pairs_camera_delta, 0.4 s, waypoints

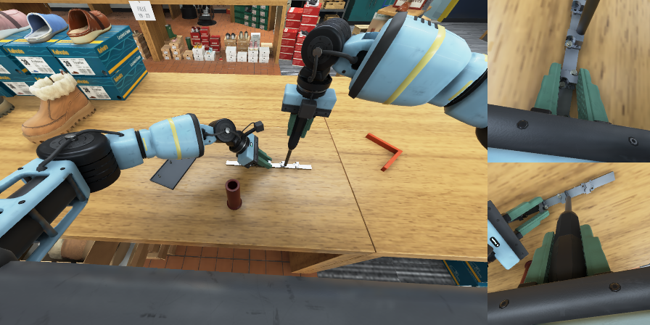R 149 -87 469, -1 62 78, 98 17 -13, 27. L 87 -1 598, 74 44 51, -7 80 -60, 19. Base. Camera 1258, 0 -61 -80

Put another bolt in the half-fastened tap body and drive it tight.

R: position x=+0 y=+4 z=+5 rotation rx=-0.2 ry=-0.1 rz=+0.2 grip=-27 | L: position x=+0 y=+0 z=+0 rotation rx=-0.3 ry=+0.1 rz=+0.0 grip=-19 | base forward=+0 left=+0 turn_left=+0.0
